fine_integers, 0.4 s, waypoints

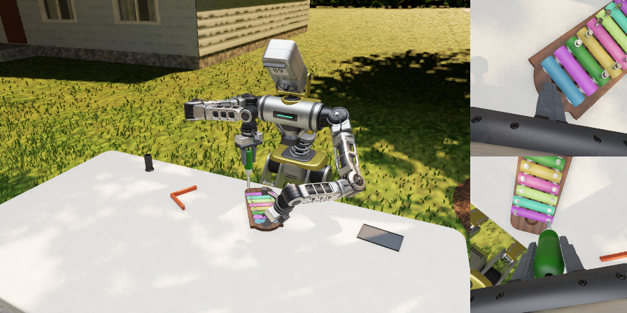R 323 -63 186, 0 -1 -100, 91 -42 1, 36. L 483 115 29, -12 -52 -85, -97 23 0, 0. Base. Camera 1456 612 835, -75 -50 -43, -54 84 -2
32265,-6275,18599,26388,16902,2,3606,48315,11468,2947,16476,-20881,4789,0,0,0,0

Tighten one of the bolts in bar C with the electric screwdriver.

32243,-6167,17733,26389,16902,-7,2608,48308,11471,2554,16506,-20889,4745,0,-3,0,3
